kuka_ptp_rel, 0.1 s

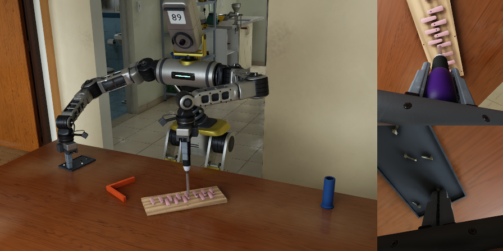R joints 48 63 -64 80 -106 75 -140, 443 -423 15, 0 0 -100, 41 91 0, 2. L joints 98 41 -100 89 -84 86 -28, 496 208 197, 0 0 -100, -97 -26 0, 34. Torso joints 403. Base. Camera 1817 891 829, -84 -43 -33, -45 89 -2

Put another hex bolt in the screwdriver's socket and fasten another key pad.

R: GRIP(3.2)
L: PTP_REL {A1 0.00, A2 0.07, A3 -0.01, A4 0.37, A5 -0.03, A6 -0.05, A7 0.30}
L: GRIP(23.9)
